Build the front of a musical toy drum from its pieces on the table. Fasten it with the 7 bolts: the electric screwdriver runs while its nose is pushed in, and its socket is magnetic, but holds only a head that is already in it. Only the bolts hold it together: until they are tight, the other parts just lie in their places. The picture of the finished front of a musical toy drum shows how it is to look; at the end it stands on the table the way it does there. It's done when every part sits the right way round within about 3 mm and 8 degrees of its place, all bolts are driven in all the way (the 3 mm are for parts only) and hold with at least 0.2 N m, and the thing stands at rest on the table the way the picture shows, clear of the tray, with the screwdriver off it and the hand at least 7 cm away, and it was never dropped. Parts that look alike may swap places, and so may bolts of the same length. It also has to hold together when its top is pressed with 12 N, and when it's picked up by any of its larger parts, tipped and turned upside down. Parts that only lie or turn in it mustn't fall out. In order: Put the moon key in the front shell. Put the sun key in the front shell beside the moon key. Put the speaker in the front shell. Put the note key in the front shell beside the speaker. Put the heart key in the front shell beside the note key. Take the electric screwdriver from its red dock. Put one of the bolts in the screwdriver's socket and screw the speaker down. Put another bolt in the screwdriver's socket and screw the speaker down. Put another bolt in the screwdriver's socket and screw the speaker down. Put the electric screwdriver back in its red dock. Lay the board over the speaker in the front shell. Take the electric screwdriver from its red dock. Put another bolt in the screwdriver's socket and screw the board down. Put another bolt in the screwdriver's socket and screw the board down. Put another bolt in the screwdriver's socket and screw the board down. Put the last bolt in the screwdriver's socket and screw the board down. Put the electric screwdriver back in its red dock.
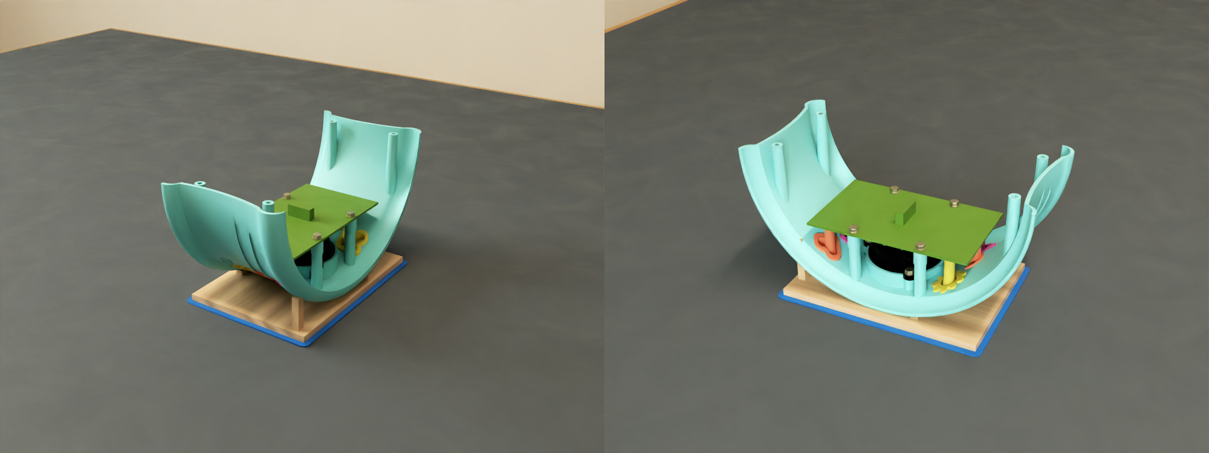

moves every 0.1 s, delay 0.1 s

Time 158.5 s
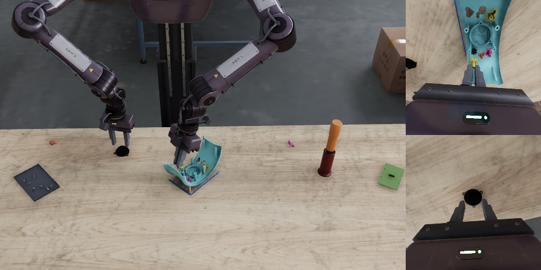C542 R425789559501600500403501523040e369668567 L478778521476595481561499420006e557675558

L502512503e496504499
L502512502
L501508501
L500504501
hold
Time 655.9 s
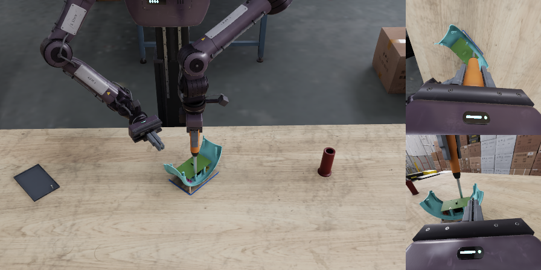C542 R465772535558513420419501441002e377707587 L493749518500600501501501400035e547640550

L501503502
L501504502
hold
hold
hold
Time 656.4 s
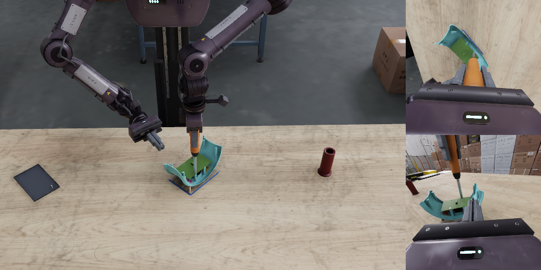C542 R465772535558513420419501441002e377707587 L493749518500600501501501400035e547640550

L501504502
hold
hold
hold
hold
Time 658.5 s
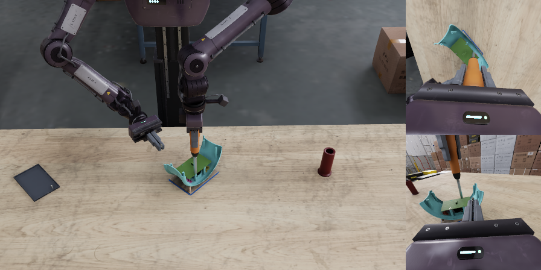C542 R465772534558513420419501441002e377707587 L493749518500600500502500400035e548640551

L501484501
R500499502
hold
L500498501
hold
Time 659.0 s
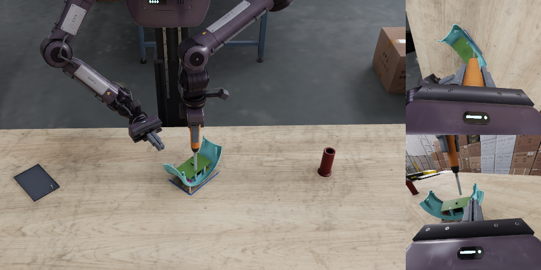C542 R465772535558513420419501441002e377707587 L493744518500600501507501400035e549638551

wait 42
L500498501
L500494502500501500500
L499490503500503500500
L492484506499504500500
L483479510500504500500
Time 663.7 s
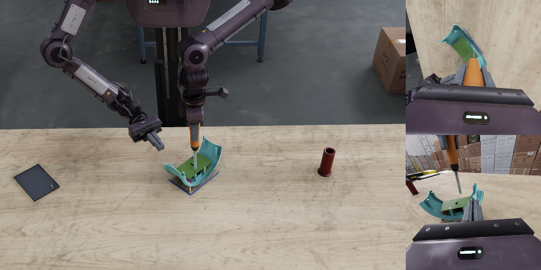C542 R465772534558513420419501441002e377707587 L492742518500600501504500400035e549636552

L474477515500503500500
L467478519e479489497
L464478520
L464477521
L466478521
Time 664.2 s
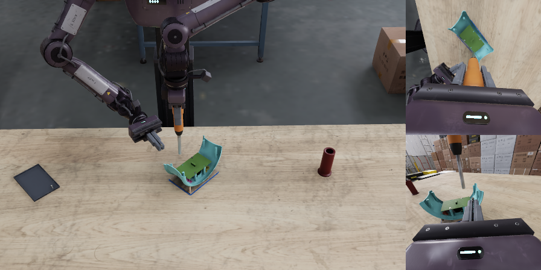C542 R465772535558513420419501441002e377707587 L476730527500600500501500400035e539631551

L470480520
L477489516
L484499511
L493505505
L499506502
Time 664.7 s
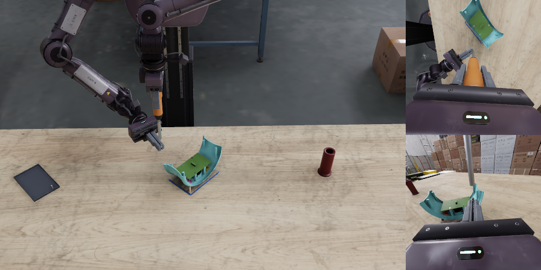C542 R465772535558513420419501441002e377707587 L462725535500600500501500400035e530630550

L501504501
hold
hold
hold
hold
hold
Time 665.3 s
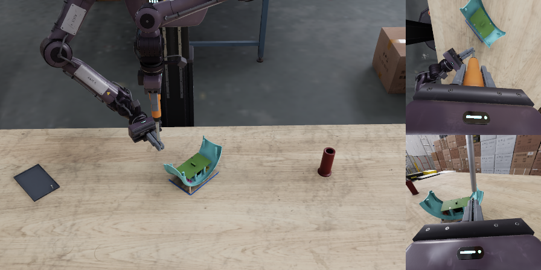C542 R465772535558513420419501441002e377707587 L462727535500600500501500400035e530631550

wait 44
L502500501e499498501
L503502500
L504505501
L505507501
R501499501 L504507502
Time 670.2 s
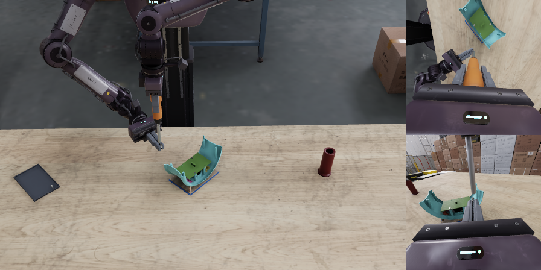C542 R465772535558513420419501441002e377707586 L463729535500600500501500400035e530631549

L502504501
L501502501
L501500501
L501500500
L501500499
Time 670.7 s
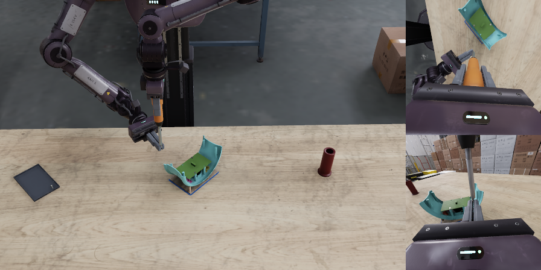C542 R465772535558513420419501441002e377707586 L464731534500600500501500400035e531633549

L502500501
L502499503
L502499504
L500499503
L499499501500505500500
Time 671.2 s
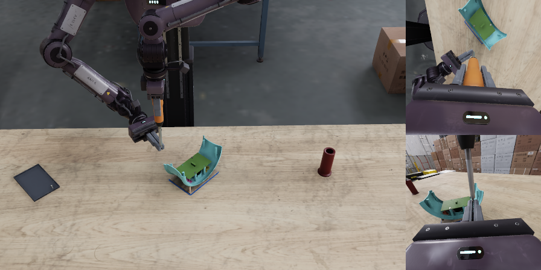C542 R465772535558513420419501441002e377707586 L464731535500600500501500400035e531633549

L499499500500511500500
L500499500500519501500
L501499500500527501500e498492502
L502499500500533501500
L502500501500535501500
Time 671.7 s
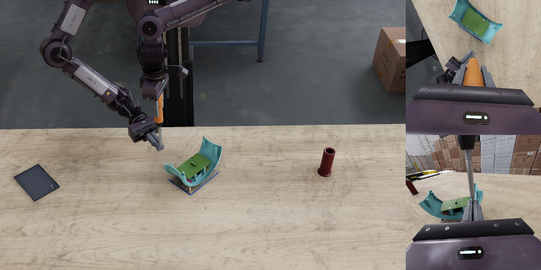C542 R465772534558513420419501441001e377707587 L464732534501600501460501408035e529630550

L501499502499536501500
L501498502499536500500e494488504
L500498502500535500500
L499499501500532501500
L500498501500515501500
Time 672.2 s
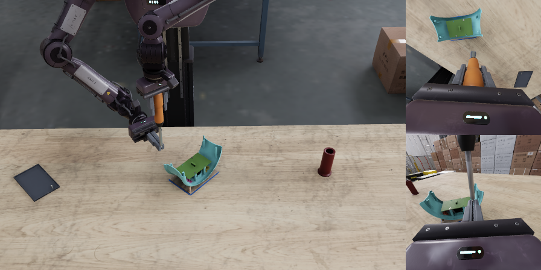C542 R464772535558513420419501441001e377707587 L464732535501600501412501452035e526625552

L501498500499494501500
L502498500499477501500
L502499501500467501500e504508497
L501499502500464500500
L500498502499464500500
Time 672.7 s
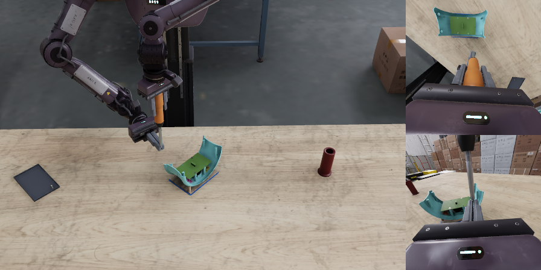C542 R465772534558513420419501441001e377707587 L464732535500600501439501421035e528627551

L500499502499464500500
L500499502500464501500
R501499501 L501500501500469501500
L501500501500478501500e501505499
L501500501500489501500
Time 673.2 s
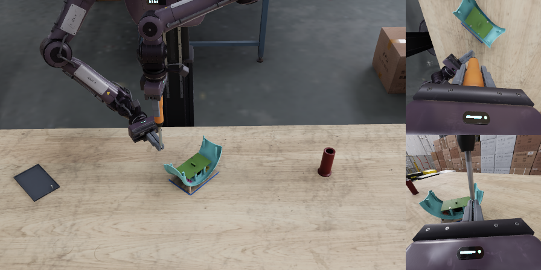C542 R465772535558514420419501441001e377707587 L464732535500600501494501400035e530633549

L500499501499499500500
hold
hold
L501500501500501501500
hold
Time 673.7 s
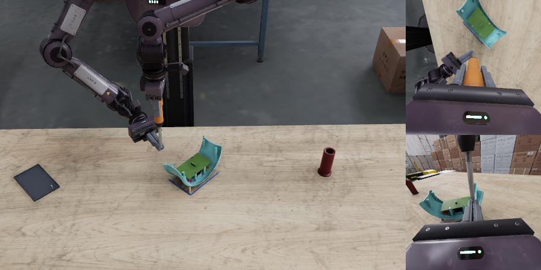C542 R465772535558514420419501441001e377707586 L464732535501600501494501400035e530632549

hold
hold
hold
hold
hold
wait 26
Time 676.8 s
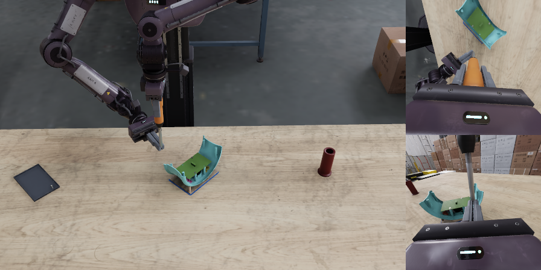C542 R465772535558513420419501441001e377707587 L464732535501600500494501400035e530632549

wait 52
R501500501500500500514
R501500501500500500511
hold
hold
L501497501
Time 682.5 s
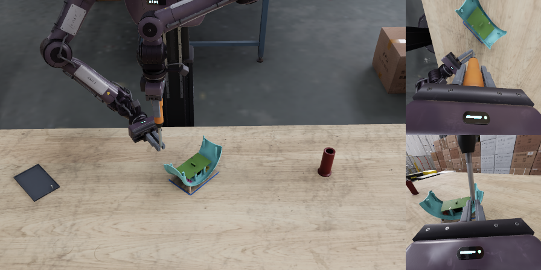C542 R465772535558513420419501441012e377707587 L464732535500600500494500400035e530633549

L501493502
R500499502 L503490501
R497498506 L512494497500499500500
R492498511501500500500e491498508 L523501493500497500500
R484499512506503497500 L533509489500496500500
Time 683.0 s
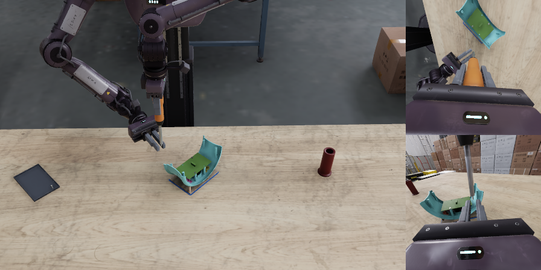C542 R463772536558513420419501441012e375707588 L467730533500600500495500400035e535631550

R476501509513505493500 L537516487500496500500
R469505499522509488500 L531520490500497500500
R464510490530512484500 L520520493499498500500
R461511488534513481500 L510515497
R460510490535514481500 L503509500
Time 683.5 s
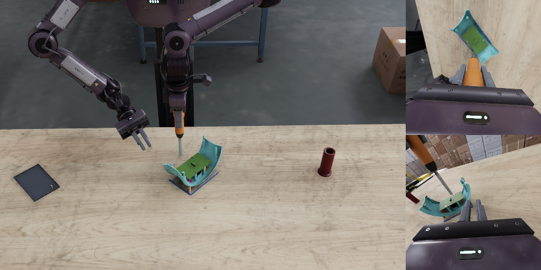C542 R448775536551534420416538462012e360695592 L482740528500600500501500400035e544637550

R459509490534516482500 L500504502
R459509489533519483500
R459509488532522484500
R459510488531524486500 L502498501
R459510489530527488500
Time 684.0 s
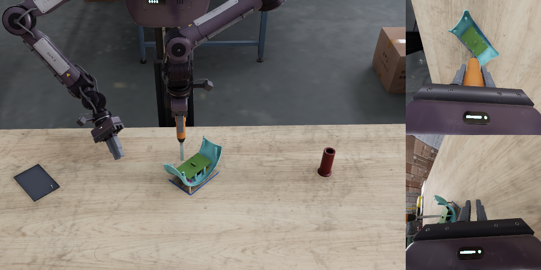C542 R425780529541564435433570526012e348679597 L482742528500600500501500400035e544638550

R459510490529528489500
R459510490529529490500
R459509490528531492500
R461507490526533494500
R462507491524534496503e508501482
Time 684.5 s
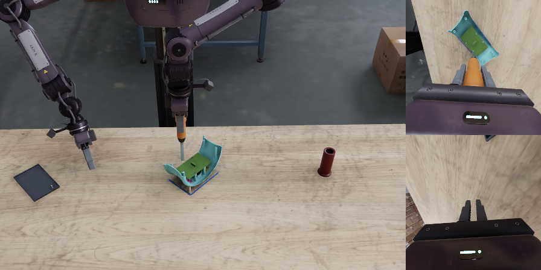C542 R401786523525587457479548585012e347674595 L482742528500600500501500400035e544638550

R463507491522536499500
R463507490520537502500
R464507491519535503500
R466506492517533503503
R471505495514528502495
